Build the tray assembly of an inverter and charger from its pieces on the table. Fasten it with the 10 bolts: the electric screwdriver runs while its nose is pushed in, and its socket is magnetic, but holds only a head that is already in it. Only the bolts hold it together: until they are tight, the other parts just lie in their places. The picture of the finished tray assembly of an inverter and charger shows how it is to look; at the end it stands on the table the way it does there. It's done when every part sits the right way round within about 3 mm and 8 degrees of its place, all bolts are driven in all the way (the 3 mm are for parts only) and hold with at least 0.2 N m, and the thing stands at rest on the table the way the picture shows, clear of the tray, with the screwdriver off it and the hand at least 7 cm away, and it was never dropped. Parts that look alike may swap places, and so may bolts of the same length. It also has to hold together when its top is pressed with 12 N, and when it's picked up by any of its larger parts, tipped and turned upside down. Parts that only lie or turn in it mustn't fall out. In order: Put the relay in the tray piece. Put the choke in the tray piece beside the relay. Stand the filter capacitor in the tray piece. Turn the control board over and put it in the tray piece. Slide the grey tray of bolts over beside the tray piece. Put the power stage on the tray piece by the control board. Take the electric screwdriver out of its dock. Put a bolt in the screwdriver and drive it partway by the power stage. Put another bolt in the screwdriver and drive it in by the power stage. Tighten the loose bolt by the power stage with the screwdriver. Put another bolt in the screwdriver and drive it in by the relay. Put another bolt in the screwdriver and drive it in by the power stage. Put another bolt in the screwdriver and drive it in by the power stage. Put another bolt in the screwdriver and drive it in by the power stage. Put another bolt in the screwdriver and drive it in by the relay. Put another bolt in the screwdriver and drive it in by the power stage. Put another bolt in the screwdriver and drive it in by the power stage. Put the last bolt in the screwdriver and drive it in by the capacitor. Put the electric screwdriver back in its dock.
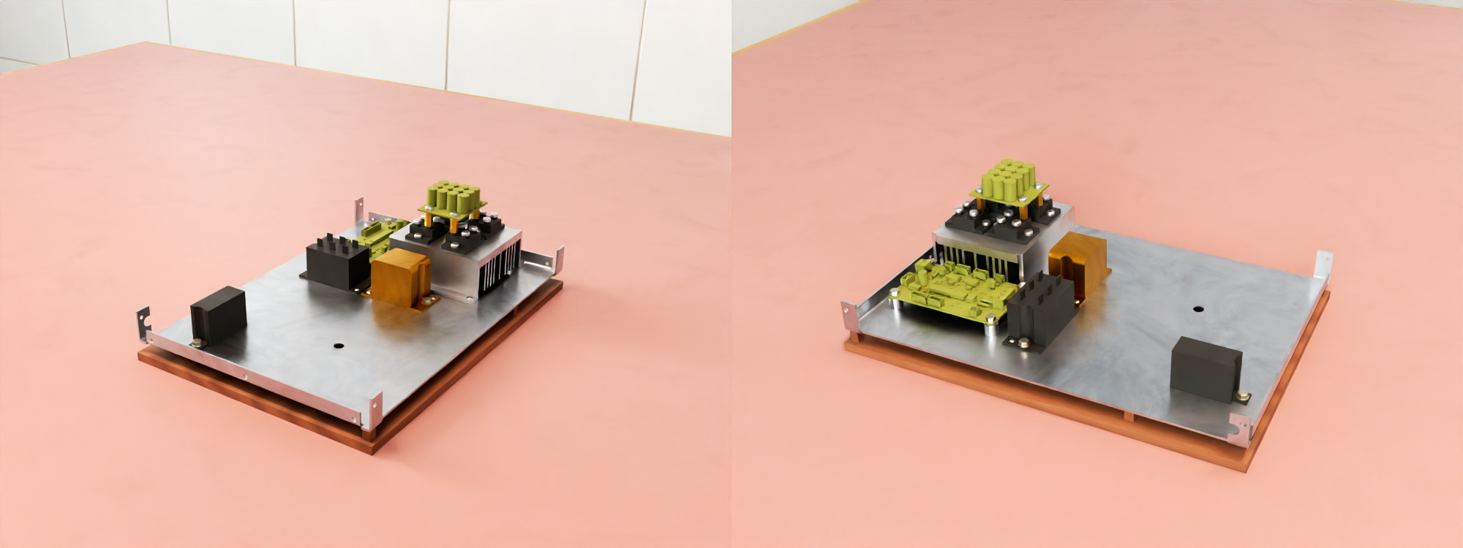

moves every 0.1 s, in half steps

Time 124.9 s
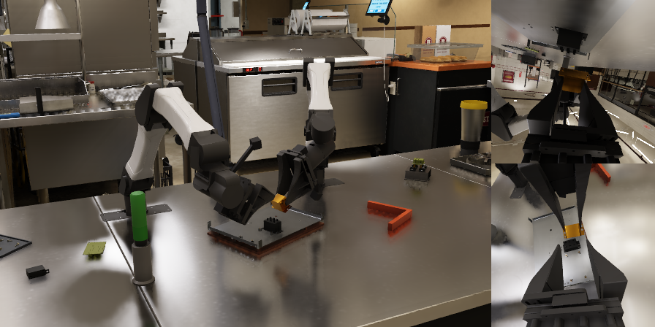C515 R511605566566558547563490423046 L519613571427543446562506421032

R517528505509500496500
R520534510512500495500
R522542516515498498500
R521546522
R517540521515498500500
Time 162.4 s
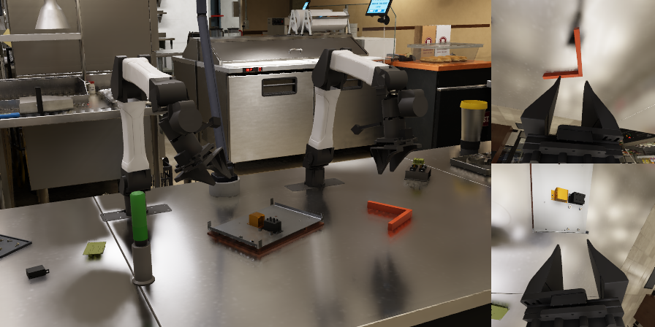C515 R482593563554583489577445467048 L595608611505599484585504553042

R373502401442462538504
R363514403449462544500
R357520407455462550500
R351526416461462552500
R346522427466460555504
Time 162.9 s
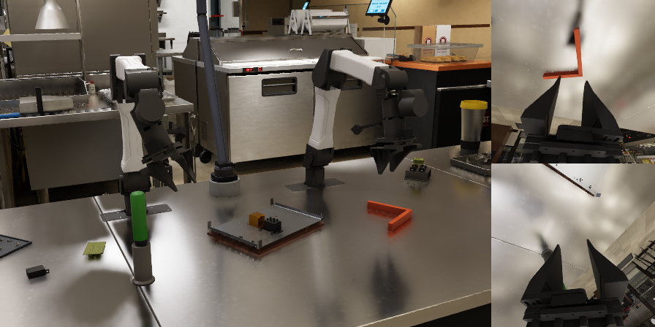C515 R460593545541586469590456497052 L595608611505599484585504553042

R342512432470460556497
R339504437475460555500
R337500445478460556500
R334498455482462557500
R333500465489462557500
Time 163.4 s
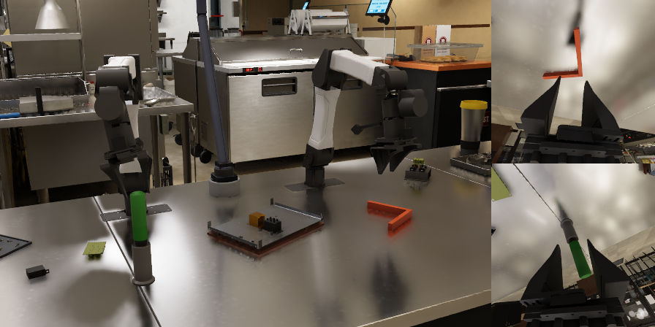C515 R432593532523588459597484518049 L595608611505599484585504553042

R336502472495464555500
R340512471504464553500
R348526473514466549500
R358552474523466544500
R367576478532466536500
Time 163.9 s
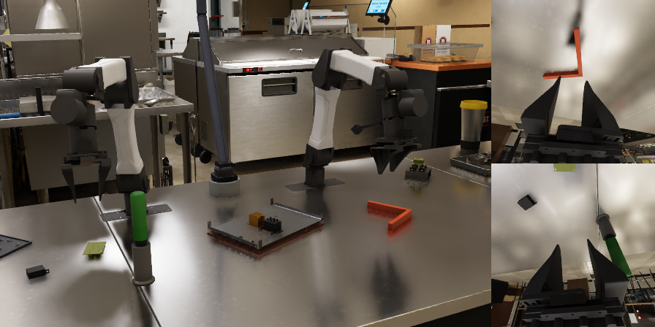C515 R405595525505591459594510533049 L595608611505599484585504553042

R372596482539468531500
R376606485541468526500
R379608488540470521500
R386608494537474516500
R401610500532478513500
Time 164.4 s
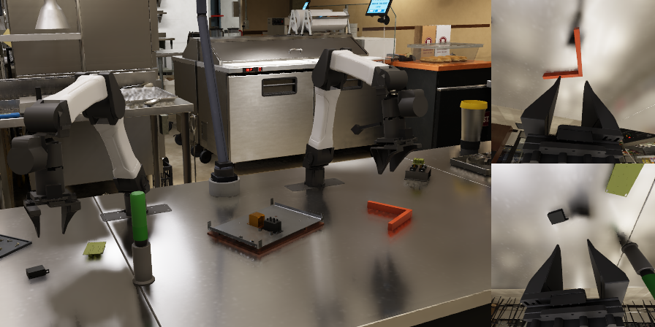C515 R384614521497598478587513548049 L595608611505599484585504553042

R420608505526484509500
R444592508519486505500
R464570503514490504500
R477550500
R485538500
